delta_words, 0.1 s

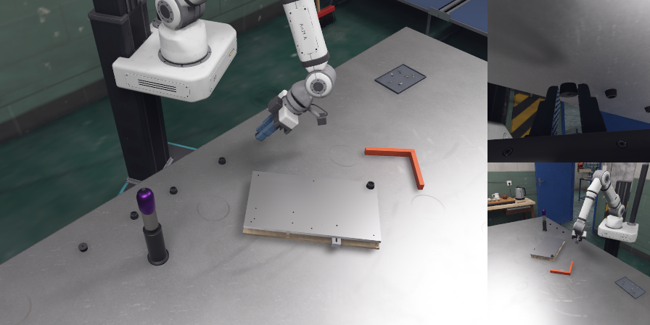R 51 843 960, -63 78 2, -3 0 -100, 19. Base. Camera 1651, 0 71 71, 100 0 0

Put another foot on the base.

R right 17 up 22 near 24 ccw 2 tipright 9 close 5 B500500500
